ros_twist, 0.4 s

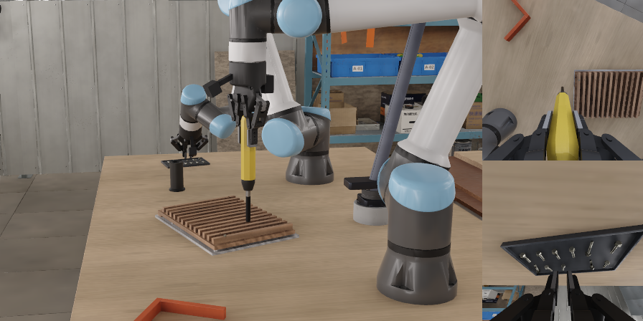R 418 -699 40, 3 -62 -79, 100 5 1, 12. L 356 214 275, 0 -1 -100, 37 -93 1, 29. Camera 569 1569 539, -14 -96 -23, -99 15 0

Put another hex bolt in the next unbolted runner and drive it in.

right_twist: {linear: {x: 0.000, y: 0.000, z: -0.001}, angular: {x: 0.00, y: 0.00, z: 0.00}}
right_gripper: {position: 0.012}
left_twist: {linear: {x: -0.090, y: 0.127, z: 0.047}, angular: {x: -0.02, y: 0.00, z: 0.02}}
left_gripper: {position: 0.019}
